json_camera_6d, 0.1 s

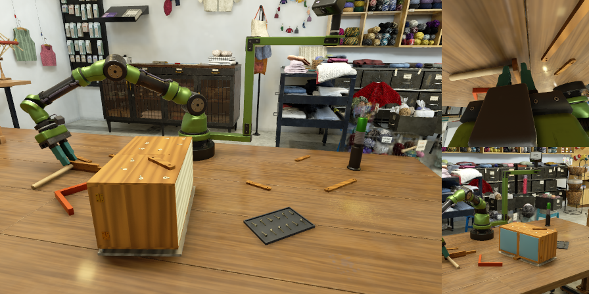R -549 47 963, 43 87 23, 26 -36 90, 24. Camera 400, 1 -95 -33
{"arm": {"position": [-0.549, 0.047, 0.963], "rotation": [-0.864, 0.327, 0.384, 0.261, -0.361, 0.895], "gripper": 0.024}}

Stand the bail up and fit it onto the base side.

{"arm": {"position": [-0.548, 0.049, 0.964], "rotation": [-0.864, 0.327, 0.384, 0.261, -0.361, 0.895], "gripper": 0.024}}
